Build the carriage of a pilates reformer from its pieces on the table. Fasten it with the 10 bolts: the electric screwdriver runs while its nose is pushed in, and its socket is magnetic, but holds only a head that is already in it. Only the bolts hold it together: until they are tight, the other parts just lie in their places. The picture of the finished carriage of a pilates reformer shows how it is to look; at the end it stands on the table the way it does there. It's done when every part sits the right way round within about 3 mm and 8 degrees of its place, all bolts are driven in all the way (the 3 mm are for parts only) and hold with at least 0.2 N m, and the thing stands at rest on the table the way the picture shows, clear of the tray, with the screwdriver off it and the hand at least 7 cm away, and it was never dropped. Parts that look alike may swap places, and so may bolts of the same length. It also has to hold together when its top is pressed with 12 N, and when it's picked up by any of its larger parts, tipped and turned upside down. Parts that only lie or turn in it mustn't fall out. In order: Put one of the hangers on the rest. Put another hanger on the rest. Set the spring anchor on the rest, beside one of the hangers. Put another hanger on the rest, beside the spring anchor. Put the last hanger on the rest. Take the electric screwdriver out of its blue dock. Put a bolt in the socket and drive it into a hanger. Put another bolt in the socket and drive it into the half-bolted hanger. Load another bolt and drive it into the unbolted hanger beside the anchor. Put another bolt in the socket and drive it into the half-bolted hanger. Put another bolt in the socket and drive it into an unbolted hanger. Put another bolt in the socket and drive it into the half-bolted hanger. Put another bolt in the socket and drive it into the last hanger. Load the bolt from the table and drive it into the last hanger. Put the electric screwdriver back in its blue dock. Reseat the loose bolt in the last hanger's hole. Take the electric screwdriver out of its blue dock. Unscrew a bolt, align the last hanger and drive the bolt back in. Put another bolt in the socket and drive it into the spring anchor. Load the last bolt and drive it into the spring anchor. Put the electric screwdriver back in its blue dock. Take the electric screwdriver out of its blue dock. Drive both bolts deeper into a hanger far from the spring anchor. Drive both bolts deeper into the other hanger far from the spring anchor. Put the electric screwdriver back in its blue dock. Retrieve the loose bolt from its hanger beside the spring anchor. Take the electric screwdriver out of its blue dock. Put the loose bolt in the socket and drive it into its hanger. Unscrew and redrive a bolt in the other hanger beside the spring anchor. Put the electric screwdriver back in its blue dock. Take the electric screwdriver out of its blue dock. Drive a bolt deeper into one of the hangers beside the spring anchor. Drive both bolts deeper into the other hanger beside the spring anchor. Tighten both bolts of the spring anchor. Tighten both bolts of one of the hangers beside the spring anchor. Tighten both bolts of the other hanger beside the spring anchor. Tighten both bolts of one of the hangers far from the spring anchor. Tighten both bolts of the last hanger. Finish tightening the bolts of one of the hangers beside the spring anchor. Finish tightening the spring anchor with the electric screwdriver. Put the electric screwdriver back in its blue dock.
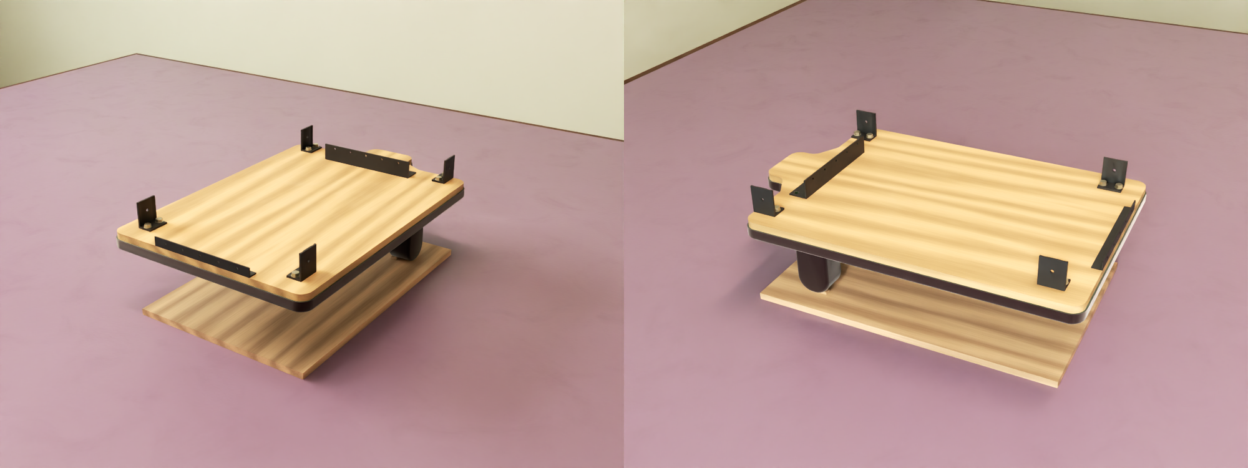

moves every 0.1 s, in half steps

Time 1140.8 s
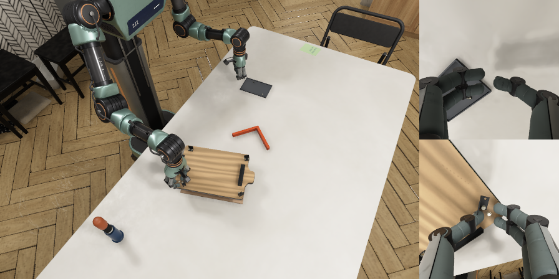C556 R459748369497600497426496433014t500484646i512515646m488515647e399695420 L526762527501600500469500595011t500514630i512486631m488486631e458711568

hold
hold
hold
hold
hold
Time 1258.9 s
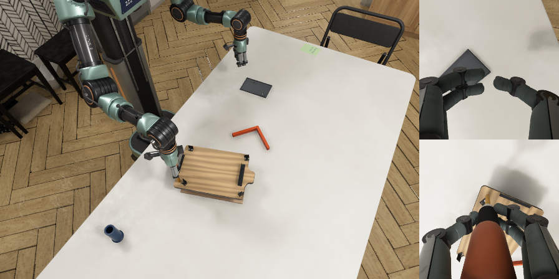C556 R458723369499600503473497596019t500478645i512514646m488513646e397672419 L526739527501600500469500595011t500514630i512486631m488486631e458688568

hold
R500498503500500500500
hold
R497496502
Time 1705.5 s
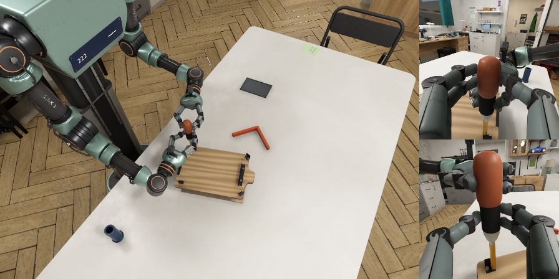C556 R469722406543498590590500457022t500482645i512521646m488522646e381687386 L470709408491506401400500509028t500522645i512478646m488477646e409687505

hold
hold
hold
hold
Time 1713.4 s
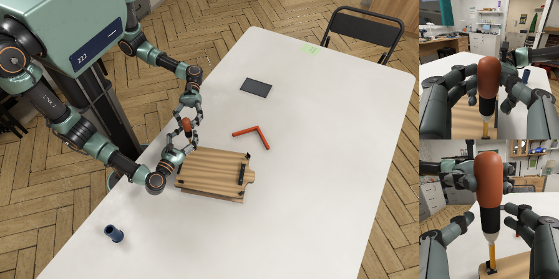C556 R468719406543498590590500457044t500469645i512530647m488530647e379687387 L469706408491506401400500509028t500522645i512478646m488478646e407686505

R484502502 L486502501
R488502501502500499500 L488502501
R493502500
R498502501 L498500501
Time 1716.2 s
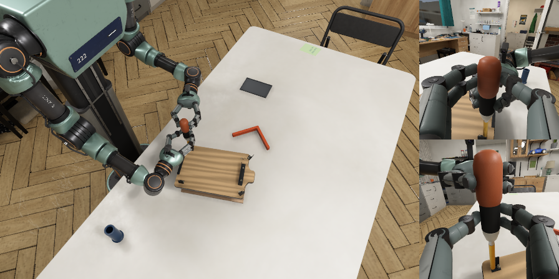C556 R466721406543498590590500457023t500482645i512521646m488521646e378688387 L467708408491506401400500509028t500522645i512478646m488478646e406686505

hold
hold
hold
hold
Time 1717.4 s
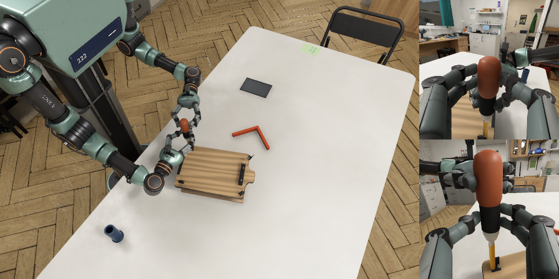C556 R466721406543498590590500457023t500482645i512521646m488521646e378688387 L467708408491506401400500509028t500522645i512478646m488478646e406686505

hold
hold
hold
hold
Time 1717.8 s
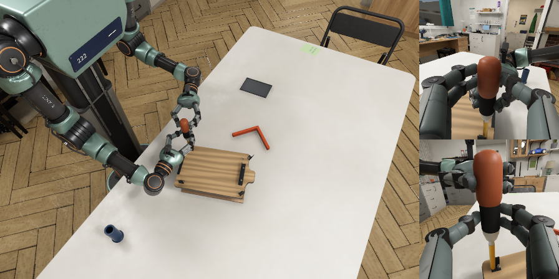C556 R466721406543498590590500457023t500482645i512521646m488521646e378688387 L467708408491506401400500509028t500522645i512478646m488478646e406686505

hold
hold
hold
hold
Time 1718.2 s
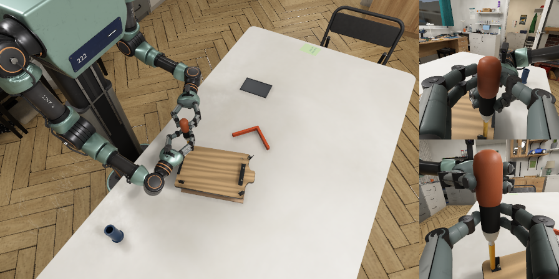C556 R466721406543498590590500457023t500482645i512521646m488521646e378688387 L467708408491506401400500509028t500522645i512478646m488478646e406686505

Lt500468485
hold
hold
hold
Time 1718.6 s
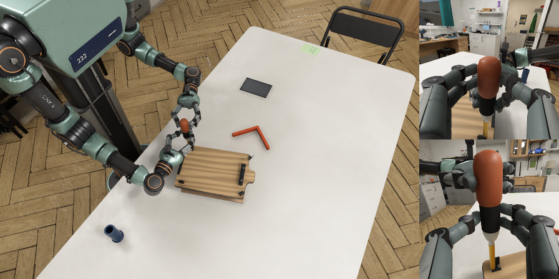C556 R466721406543498590590500457023t500482645i512521646m488521646e378688387 L467708408491506401400500509028t500522645i512478646m488478646e406686505

hold
Li500526489
hold
hold
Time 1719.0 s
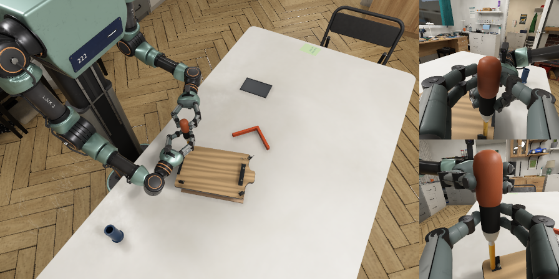C556 R466721406543498590590500457023t500482645i512521646m488521646e378688387 L467708408491506401400500509028t500522645i512478646m488478646e406686505

hold
hold
hold
hold
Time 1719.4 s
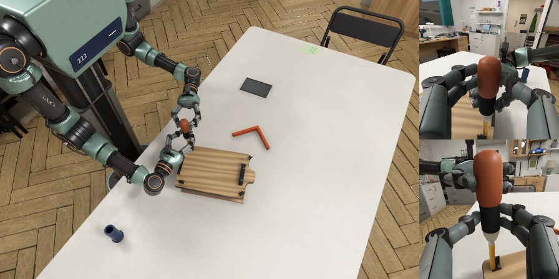C556 R466721406543498590590500457023t500482645i512521646m488521646e378688387 L467708408491506401400500509028t500522645i512478646m488478646e406686505

hold
hold
hold
hold
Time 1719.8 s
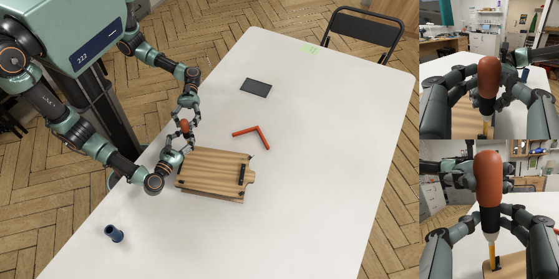C556 R466721406543498590590500457023t500482645i512521646m488521646e378688387 L467708408491506401400500509028t500522645i512478646m488478646e406686505

hold
hold
hold
hold
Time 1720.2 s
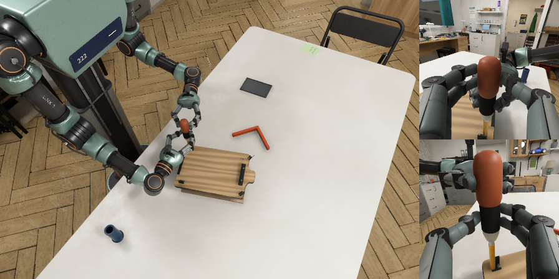C556 R466721406543498590590500457023t500482645i512521646m488521646e378688387 L467708408491506401400500509028t500522645i512478646m488478646e406686505

R497500500 L498504501
R497504500 L497508500
R497508500 L497512500
R497510500 L498514501
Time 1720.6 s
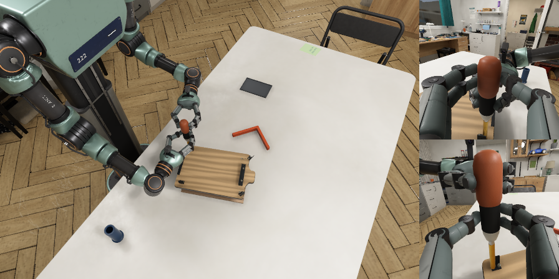C556 R466722406543497590590500457023t500482645i512521646m488521646e379687387 L467709408491506401400500509028t500522645i512478646m488478646e406686505

hold
hold
R498500501
hold
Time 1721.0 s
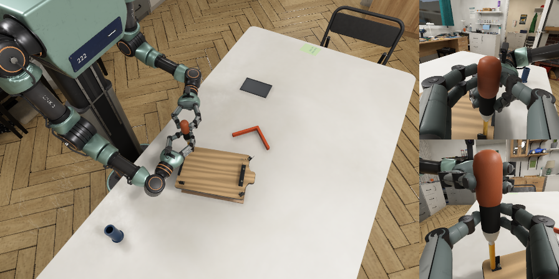C556 R466723406543498590590500457023t500482645i512521646m488521646e379687386 L467710408491506401400500509028t500522645i512478646m488478646e406686505

hold
hold
R497494500 L498496501
R497490500 L498492501
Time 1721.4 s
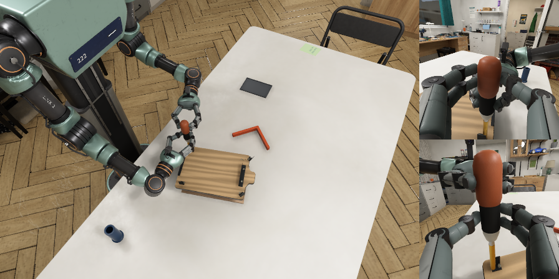C556 R466723406543498590590500457023t500482645i512521646m488521646e379687386 L467710408491506401400500509028t500522645i512478646m488478646e406686505

R497488500 L497490502
L497492502
hold
hold
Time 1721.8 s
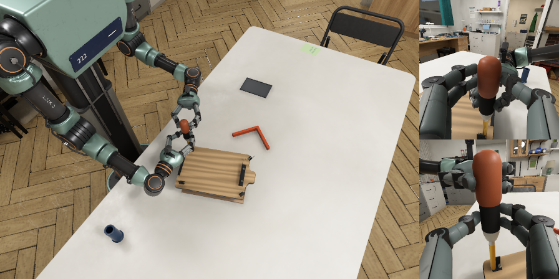C556 R466722406543498590590500457023t500482645i512521646m488521646e378687387 L467709408491506401400500509028t500522645i512478646m488478646e406686505

R497496500
hold
hold
R497498500 L498500501t500468484
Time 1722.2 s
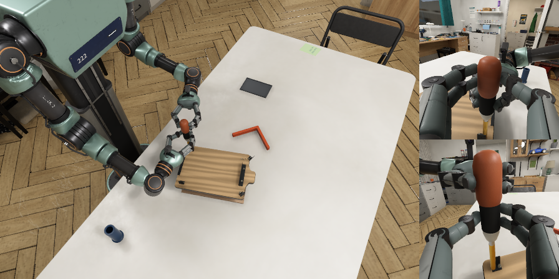C556 R466721406543498590590500457023t500482645i512521646m488521646e378687387 L467708408491506401400500509028t500522645i512478646m488478646e406686505

R497502500 L498504501
R497506500 L498506501
R497508500 L498510501
R497506500 L498510501
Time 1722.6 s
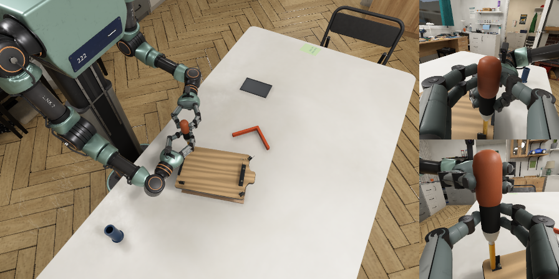C556 R466723406543497590590500457023t500482645i512521646m488521646e379687386 L467710408491506401400500509028t500522645i512478646m488478646e406686505

hold
R498498501 L498502501
R498492501 L498496501
R498490501 L498494501
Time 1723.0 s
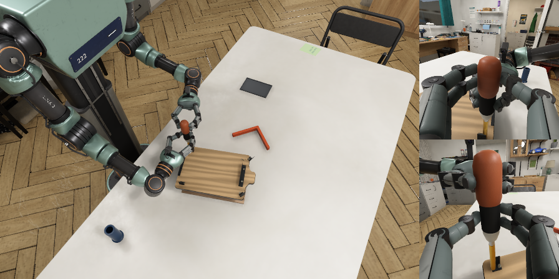C556 R466722406543498590590500457023t500482645i512521646m488521646e379687386 L467710408491506401400500509028t500522645i512478646m488478646e406686505

R497490502 L497494502
R497490502 L497494502
hold
hold
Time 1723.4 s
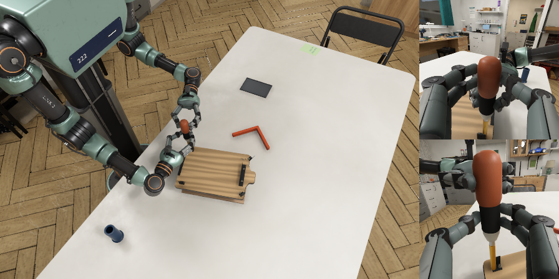C556 R466722406543498590590500457022t500482645i512521646m488521646e378687387 L467709408491506401400500509028t500522645i512478646m488478646e406686505

L498498501
hold
hold
R498498501 L498500501
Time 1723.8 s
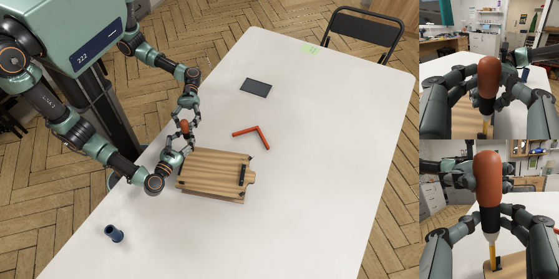C556 R466722406543498590590500457022t500482645i512521646m488521646e378687387 L467709408491506401400500509028t500522645i512478646m488478646e406686505

R498500501 L498504501
R498504501 L498508501
R498508501 L498512501
R497508500 L498512501
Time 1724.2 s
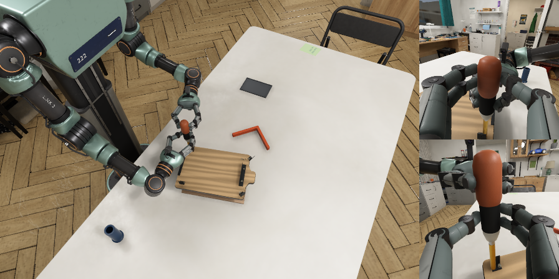C556 R466723406543497590590500457022t500482645i512521646m488521646e379687386 L467710408491506401400500509028t500522645i512478646m488478646e406686505

R497502500
R497496500 L498500501
R496492501 L497496502
R496490501 L497494502
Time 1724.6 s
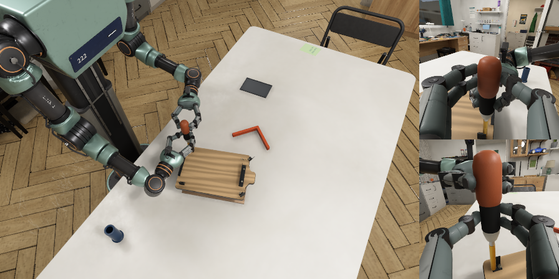C556 R466723406543498590590500457023t500482645i512521646m488521646e379687386 L467710408491506401400500509028t500522645i512478646m488478646e406686505

R497490502 L497492502
R498490501
Rt500530484
L498498501
